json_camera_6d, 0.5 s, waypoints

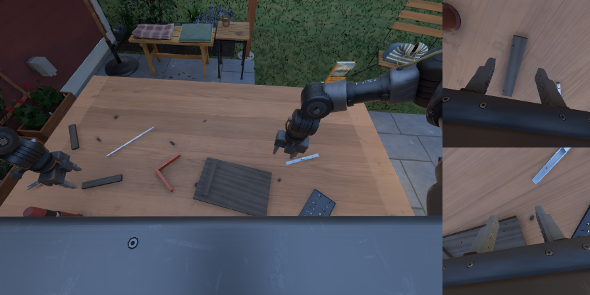R 260 26 711, 1 50 86, 94 29 -18, 59. L -581 120 677, 0 50 87, -22 -85 49, 64. Base. Head 0 60. Camera 742, 0 -50 -87
{"right": {"position": [0.260, 0.026, 0.711], "rotation": [0.338, -0.816, 0.470, 0.941, 0.288, -0.177], "gripper": 0.059}, "left": {"position": [-0.581, 0.120, 0.677], "rotation": [-0.975, 0.194, -0.113, -0.224, -0.845, 0.485], "gripper": 0.064}, "base": [0.000, 0.000, 0.000], "head": [-0.001, 1.048]}

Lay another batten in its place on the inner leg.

{"right": {"position": [0.260, 0.026, 0.711], "rotation": [0.338, -0.816, 0.470, 0.941, 0.288, -0.177], "gripper": 0.059}, "left": {"position": [-0.551, 0.135, 0.719], "rotation": [-0.975, 0.189, -0.120, -0.224, -0.846, 0.484], "gripper": 0.045}, "base": [0.000, 0.000, 0.000], "head": [0.001, 1.046]}
